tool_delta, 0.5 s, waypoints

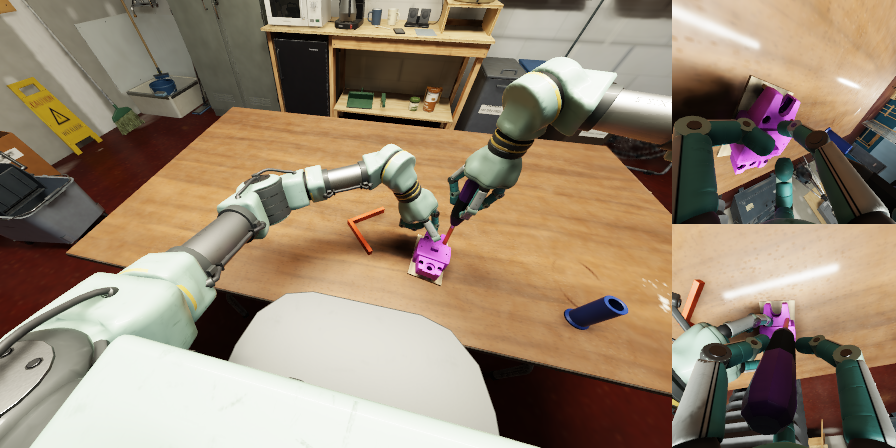R 296 375 353, -1 100 1, 55 2 -84, 32, tips 0 -27 147, 19 13 145, -19 12 145. L 261 486 367, 59 80 -13, 67 -39 63, 9, tips 0 0 146, 17 -9 108, -16 -9 108. Base. Camera 559, 0 78 63, 100 0 0

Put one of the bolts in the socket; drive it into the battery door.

R497506500500500500499t500501500i500500500m500500500 L500500500500500500499t500500500i500500500m500500500 B500500500
